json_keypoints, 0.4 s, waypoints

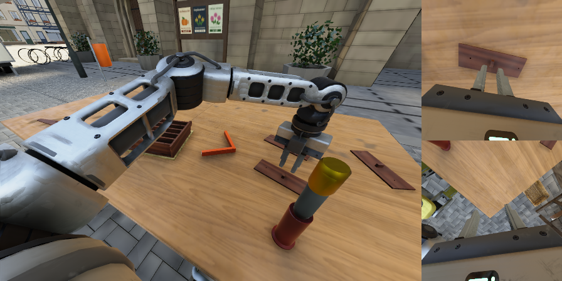R 331 -297 1031, 0 0 -100, 87 -49 0, 56. L 485 -12 817, -1 1 -100, -25 -97 0, 23. Base. Head 30 36. Camera 116 43 1120, 70 40 -59, 49 -87 0
{"right": {"points": [331.3, -297.3, 1151.0, 298.3, -278.7, 1030.9, 364.6, -316.2, 1031.0]}, "left": {"points": [485.7, -12.3, 936.8, 479.5, -32.3, 816.7, 490.0, 9.1, 816.9]}, "base": [0.0, 0.0, 0.000], "head": [0.517, 0.627]}

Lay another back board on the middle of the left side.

{"left": {"points": [486.3, -13.1, 899.9, 480.4, -33.3, 779.8, 490.6, 8.1, 779.9]}, "base": [-0.1, -0.1, 0.000]}
